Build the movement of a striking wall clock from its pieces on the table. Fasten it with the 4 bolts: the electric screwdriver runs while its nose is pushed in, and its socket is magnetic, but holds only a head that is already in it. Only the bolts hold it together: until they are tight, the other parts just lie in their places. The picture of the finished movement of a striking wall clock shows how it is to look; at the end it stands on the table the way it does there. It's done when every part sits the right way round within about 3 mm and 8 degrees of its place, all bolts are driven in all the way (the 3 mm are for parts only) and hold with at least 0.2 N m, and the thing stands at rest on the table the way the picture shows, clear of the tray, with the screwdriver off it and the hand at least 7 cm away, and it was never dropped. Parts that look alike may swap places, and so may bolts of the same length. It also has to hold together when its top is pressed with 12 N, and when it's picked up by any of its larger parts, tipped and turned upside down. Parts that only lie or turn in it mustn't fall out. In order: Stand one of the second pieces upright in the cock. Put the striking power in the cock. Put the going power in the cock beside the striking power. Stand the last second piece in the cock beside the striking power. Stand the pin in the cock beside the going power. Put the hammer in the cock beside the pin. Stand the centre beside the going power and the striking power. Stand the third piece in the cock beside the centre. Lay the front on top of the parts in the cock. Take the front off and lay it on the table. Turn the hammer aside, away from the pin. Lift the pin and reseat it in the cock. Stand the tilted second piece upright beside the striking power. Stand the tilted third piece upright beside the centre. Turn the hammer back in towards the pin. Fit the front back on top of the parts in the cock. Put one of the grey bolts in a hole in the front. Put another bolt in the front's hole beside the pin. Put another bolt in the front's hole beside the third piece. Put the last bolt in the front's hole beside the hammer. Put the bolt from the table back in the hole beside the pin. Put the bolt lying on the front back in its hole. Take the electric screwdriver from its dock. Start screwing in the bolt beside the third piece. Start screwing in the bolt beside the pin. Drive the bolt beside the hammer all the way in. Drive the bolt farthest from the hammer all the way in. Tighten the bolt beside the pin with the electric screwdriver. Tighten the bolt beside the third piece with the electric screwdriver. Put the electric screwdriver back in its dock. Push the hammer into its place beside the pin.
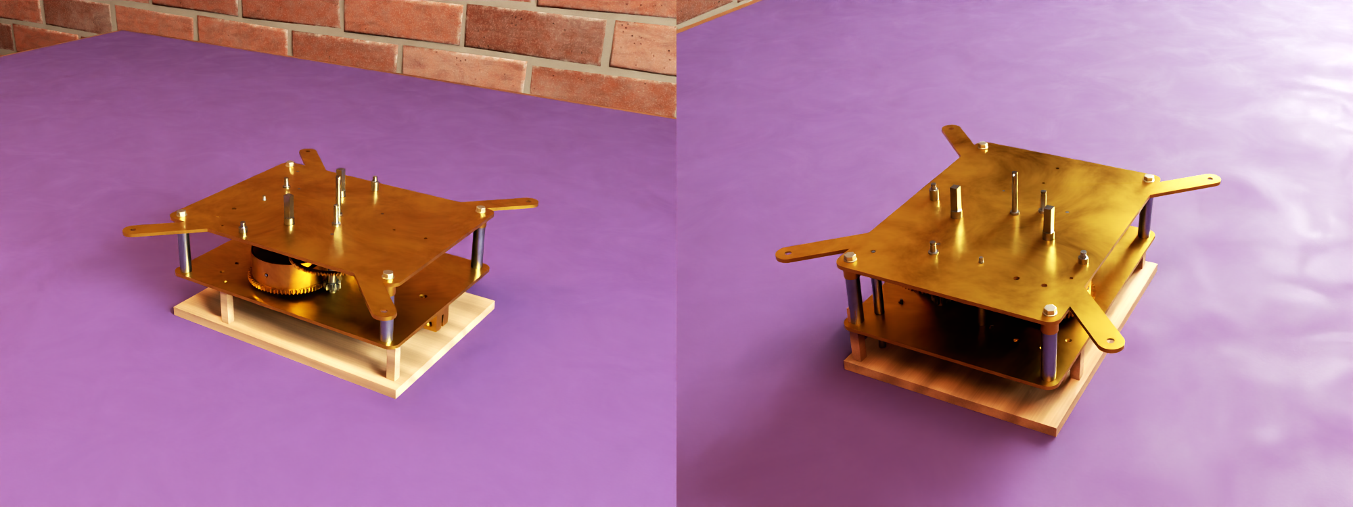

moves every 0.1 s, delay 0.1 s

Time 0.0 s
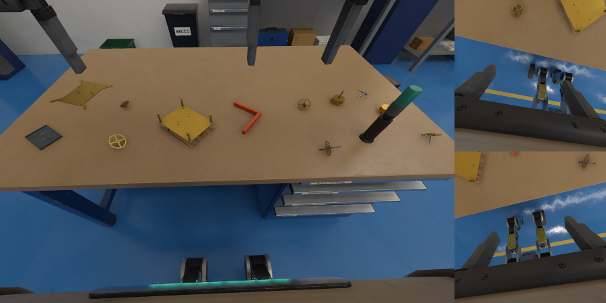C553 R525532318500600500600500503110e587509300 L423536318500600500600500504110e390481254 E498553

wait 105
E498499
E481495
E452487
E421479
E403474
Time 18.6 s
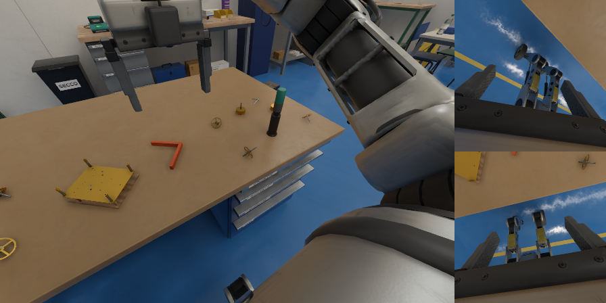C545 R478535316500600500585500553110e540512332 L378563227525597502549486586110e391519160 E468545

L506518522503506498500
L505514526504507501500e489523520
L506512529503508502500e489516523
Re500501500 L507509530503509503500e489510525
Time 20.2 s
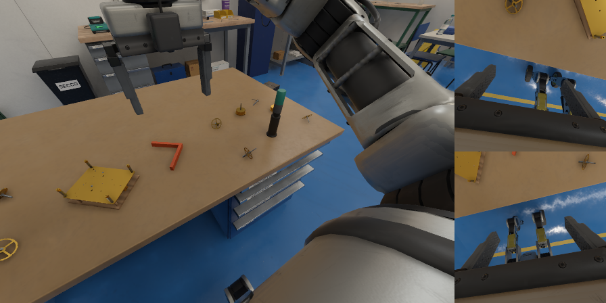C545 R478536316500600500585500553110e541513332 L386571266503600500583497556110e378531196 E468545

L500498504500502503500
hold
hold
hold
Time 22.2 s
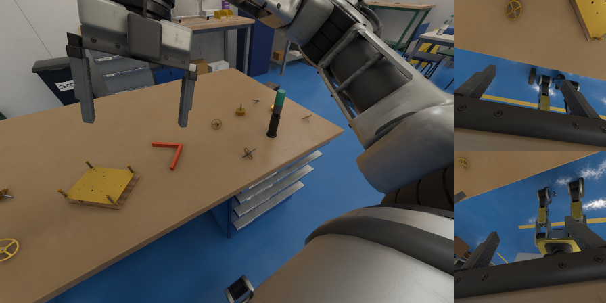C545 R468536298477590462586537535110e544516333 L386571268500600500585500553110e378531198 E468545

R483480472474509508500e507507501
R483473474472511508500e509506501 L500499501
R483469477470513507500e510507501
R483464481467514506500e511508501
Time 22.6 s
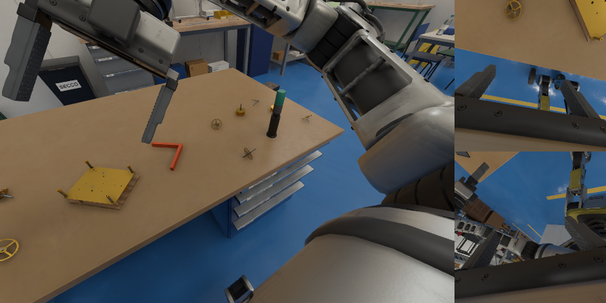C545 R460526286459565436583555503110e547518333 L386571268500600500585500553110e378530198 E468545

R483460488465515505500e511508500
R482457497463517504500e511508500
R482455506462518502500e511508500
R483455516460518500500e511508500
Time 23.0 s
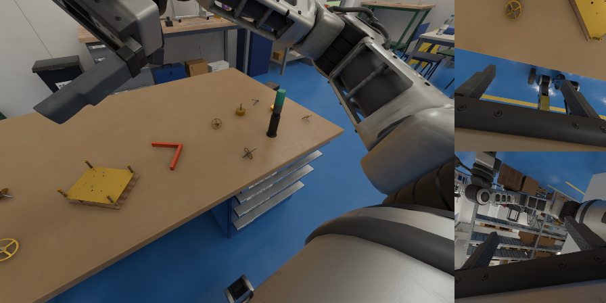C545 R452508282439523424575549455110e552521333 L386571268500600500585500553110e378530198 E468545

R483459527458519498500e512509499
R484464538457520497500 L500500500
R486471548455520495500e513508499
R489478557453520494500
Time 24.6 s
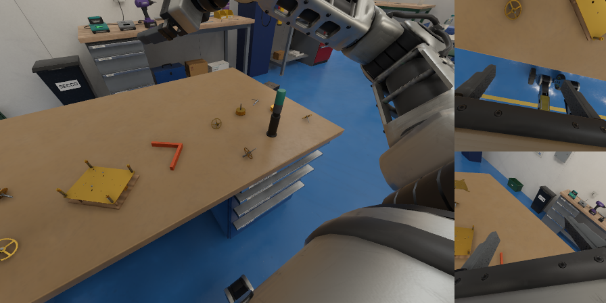C545 R463511359418531548525444579110e574522328 L387571268500600500585500553110e378530198 E468545

R535535494454522496500e509493495
R537538491457522493500
R538538490462522490500
R538537489468520486500e504496498
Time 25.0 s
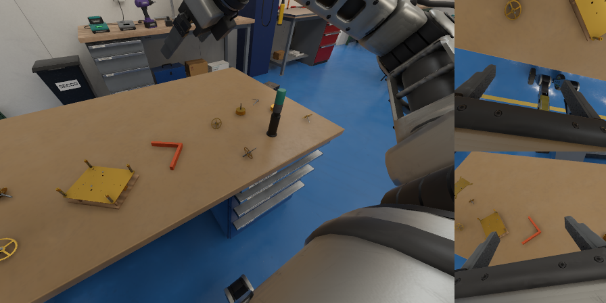C545 R478526356437567539553500585110e578519326 L387570268500600500585500553110e378530198 E468545

R537535490474517484500
R536532492479514483500
R535530493483511482500
R532525493486509483500
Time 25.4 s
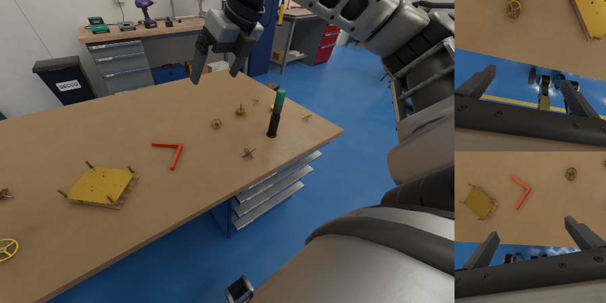C545 R494542352464591522574513566110e579519325 L387571268500600500585501553110e378530198 E468545

R530521494488507484500
R527518495490506485500
R523514496491505487500
R519511496493503489500e499497500
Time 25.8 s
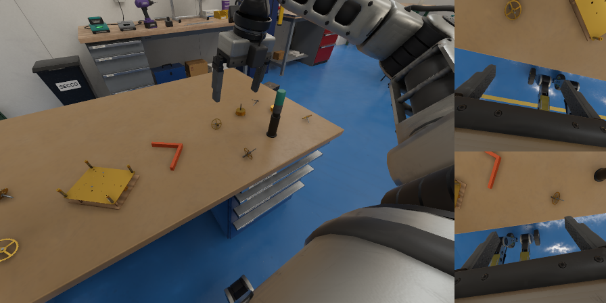C545 R507551349488599508583506556110e579520326 L387571268500600500585500553110e378530198 E468545

R515508497495502492500
R511505498496502494500
R507503498
R503501499499500498500
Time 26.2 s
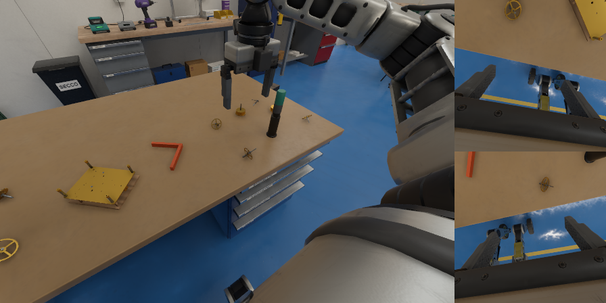C545 R513554348498600501585501553110e579519326 L387571268500600500585500553110e378530198 E468545

hold
hold
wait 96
E506500
E526500
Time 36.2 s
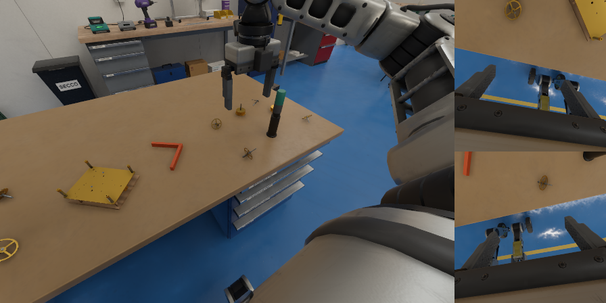C545 R514554348500600500585500553110e579519326 L387571268500600500585500553110e378530198 E468545

E558500
E592500
E619500
E633500
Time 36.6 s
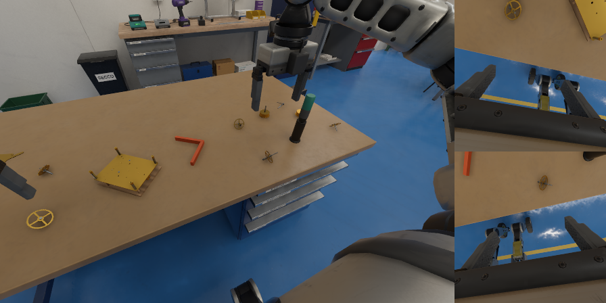C545 R537554343500600500594500535110e597519308 L397571290500600500594500535110e374530223 E480545

E633500
E618499
E591499
E555500
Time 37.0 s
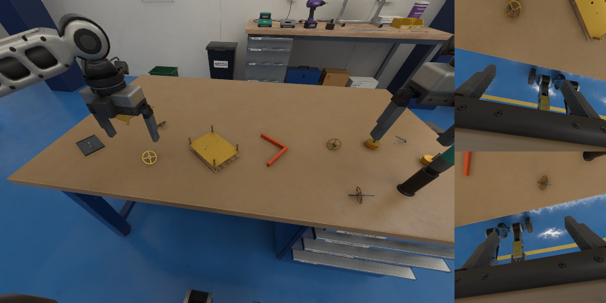C545 R593554305500600500598500480110e625519244 L447571336499600500598500480110e392530292 E512545

hold
hold
hold
hold
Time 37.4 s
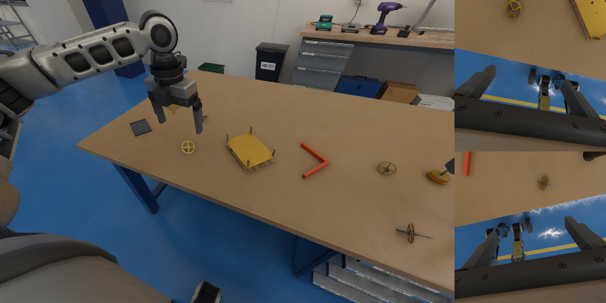C545 R606554286500600500592500462110e626519220 L468571344499600500592500462110e406530311 E523545

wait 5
L500500500500500500492
L500505502502496501500
L500511505506490503485
L499515507508487504500
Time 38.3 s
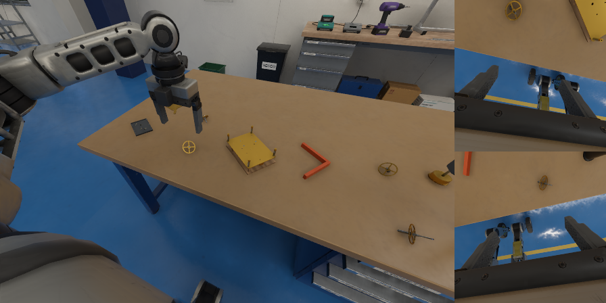C545 R606554286500600500592500461110e626519220 L468572345499600501593501464102e406530311 E523545

L499516508508487504491
L499516509509486504500
L500515509510486504491
L500516508510486503500
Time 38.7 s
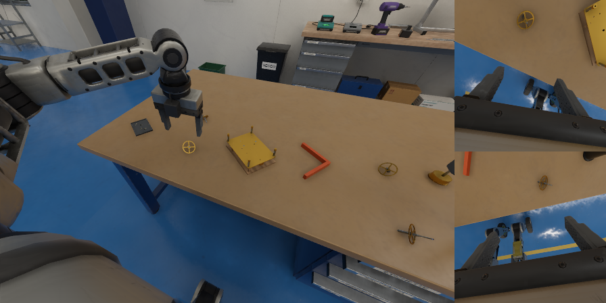C545 R606554286500600500592500461110e626519220 L468578348491599513598511484084e407532312 E523545

L500516507510486502491
L500516507510487502500
L500516509511487502491
L500516510511487501500
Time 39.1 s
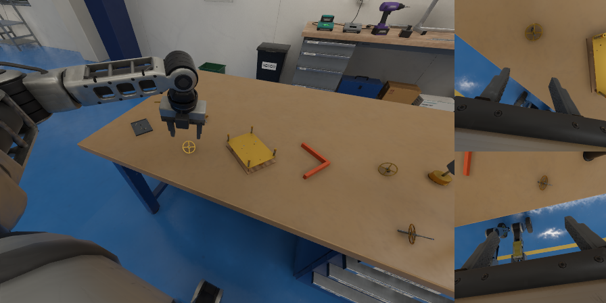C545 R606554286500600500592500461110e626519220 L468585352483595525599516507066e409535314 E523545

L500516510511487501491
L500516509511487500500
L500516507512487500491
L500515508512488500500
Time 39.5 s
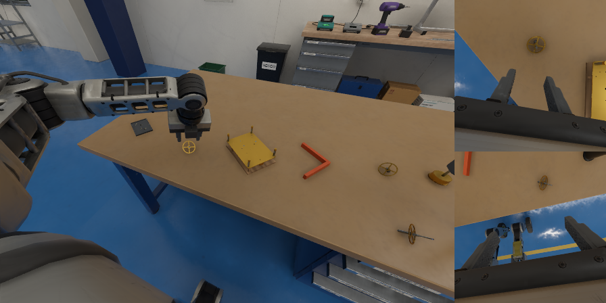C545 R606554286500600500592500461110e626519220 L468592356476590536595514529048e412538315 E523545

L500515509512488499491
L500515509512488499500
L500513509513489499491
L501513508513489498500
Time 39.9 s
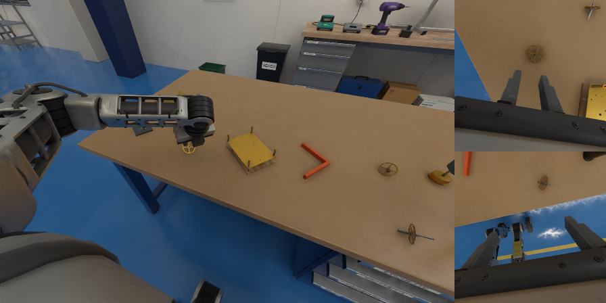C545 R606554286500600500592500461110e626519220 L468599360468582547587506548030e416543316 E523545

L501515507513489498492e510509502
L500514507513490498500
L500512506512492498500
L500508503507495498500
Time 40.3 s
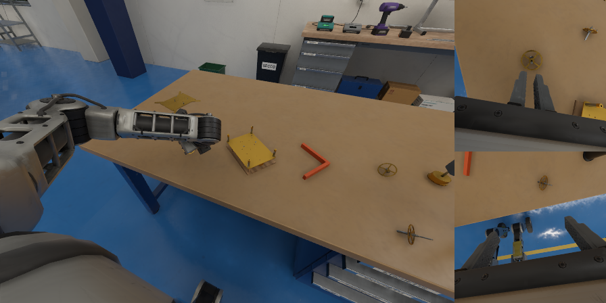C545 R606555286500600500592500461110e626519220 L468606363462573557578493562013e420548317 E523545

R500500500
hold
hold
hold
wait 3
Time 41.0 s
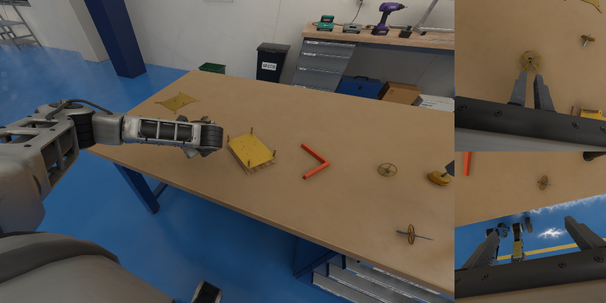C545 R606555286500600500592500461110e626519220 L468608364461570560575487565013e422550317 E523545

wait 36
L496506505
L491514513
L489518516500500501500
L490518516
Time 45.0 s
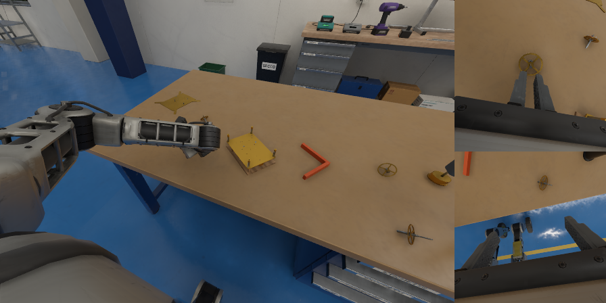C545 R606555286500600500592500461110e626519220 L466612367460570559575488565013e421551317 E523545

L492515513
L494511510
L496508509
L495508508
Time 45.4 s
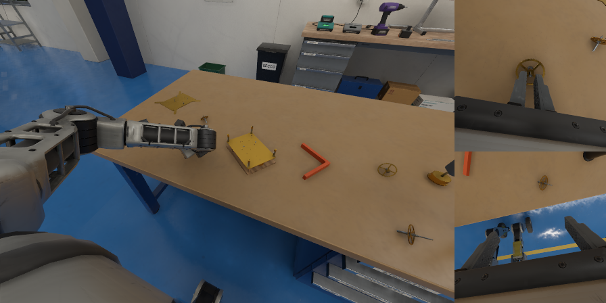C545 R606555286500600500592500461110e626519220 L462618373460570559575488565013e422553316 E523545

L496506506
hold
hold
L500500500500500500486
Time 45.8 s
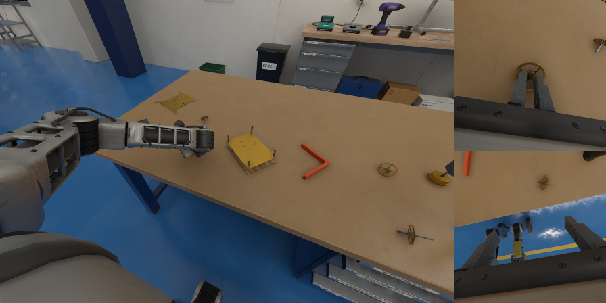C545 R606555286500600500592500461110e626519220 L461620375460570560575488565013e422554316 E523545

hold
hold
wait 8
L500499500
L500493499
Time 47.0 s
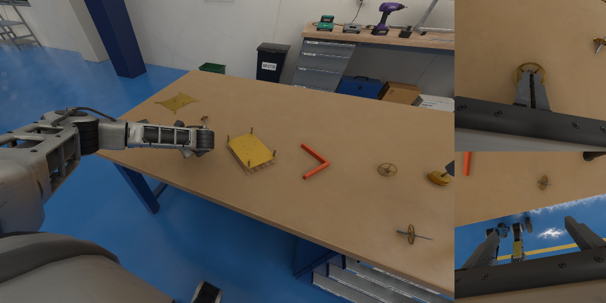C545 R606555286500600500592500461110e626519220 L461620375460570560575488565004e422554316 E523545

L500485499e496491502
L499474500
L499467501
L499468501
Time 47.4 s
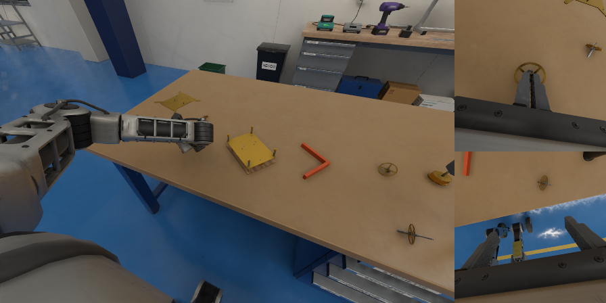C545 R606554286500600500592500461110e626519220 L461611375460570560576488564004e420550316 E523545

L499475501
L500486501
hold
hold
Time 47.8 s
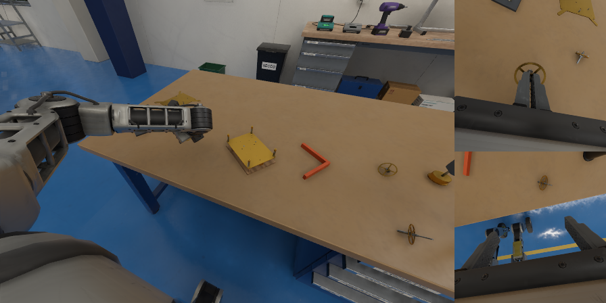C545 R606554286500600500592500461110e626519220 L461602375460570559575488565004e417546316 E523545

hold
hold
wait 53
R499500501 L498499499500499500500 B505500506
R496500507500499500500 L491499498500498500500 B514500520
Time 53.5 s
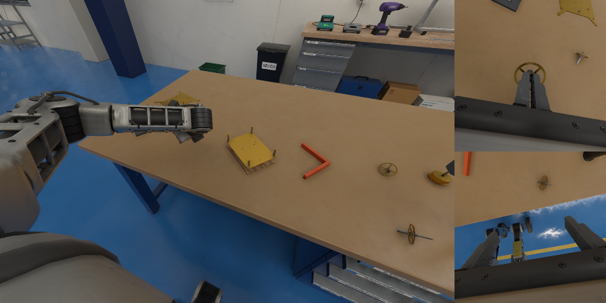C545 R606554286500600500592500461110e626519220 L461602375460570560575488565004e418546316 E523545

R491501517500496500500 L479501496500496500500 B525501536
R486501523500494500500 L470503493500494500500e480494491 B535502550
R485500523500494500500 L468501492500494500500 B543502560
R488500519500495500500 L473500492500495500500 B547502566
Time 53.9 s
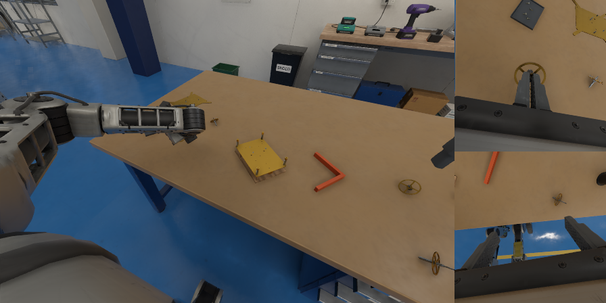C545 R603554292500600500594500466110e624518226 L453602373457569558572488569004e412545314 E523545

R491500514500496500500 L481501493499496500500 B549503568
R494500508 L489501495 B547503566
R498500502 L497500499500499500500 B542503560
R503500495500501500500 L506499502501501500500 B535502551
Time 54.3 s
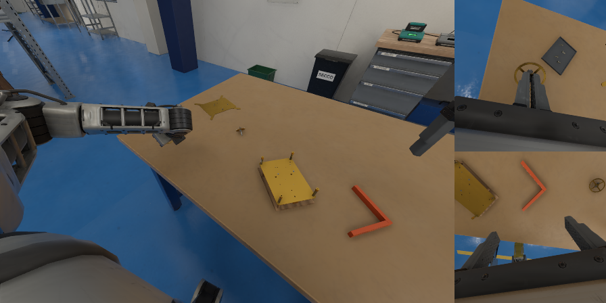C545 R599553298500600500596500472110e622517232 L444601370454570554568488573004e406543310 E523545

R507499488500503500500 L515499505500503500500 B526501538
R511499482501505500500 L524499508500505500500 B515500522
R515499477501506500500 L531498509501506500500
R514499477500506500500 L530498507501505500500 B496500504
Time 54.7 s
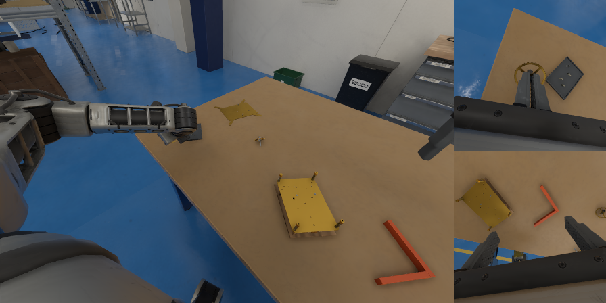C545 R601553294500600500595500468110e624518227 L450602372456570556570488570004e410544312 E523545

R508500486 L519499504500503500500 B491500509
R500500498 L502500501 B488500517
R495500506500499500500e499495505 L490501499500499500500 B484500524
R493500509500498500500 L486501497500498500500 B480500530
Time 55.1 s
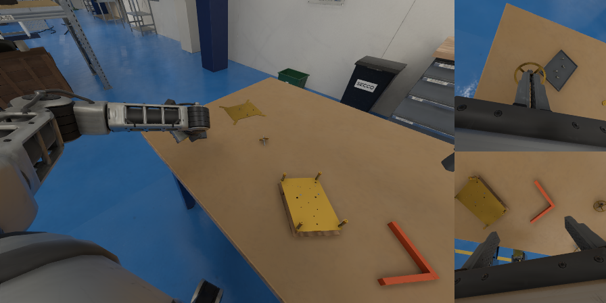C545 R605553288500600500593500463110e625519222 L458601374459570559574488566004e416545316 E523545

R493499509500497499500 L485500495500498500500 B476499535
R493500509500497500500 L486500495500498500500 B472499540
R494500509500497500500 L487499496500497500500 B468498546
R493500509 L486499496500497500500 B465498551
